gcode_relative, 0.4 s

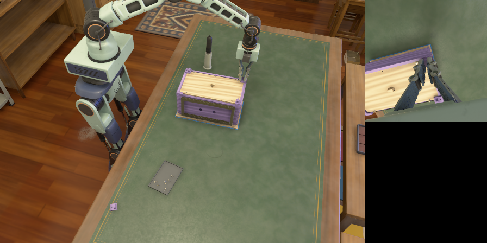R 656 177 948, 0 0 -100, 100 5 0, 7. Base. Camera 738 -1001 2000, -20 60 -77, 95 31 -1

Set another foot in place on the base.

G91 G1 X-0.1 Y0.4 Z-1.8 A0.1 B0.3 C0.0 S0.1
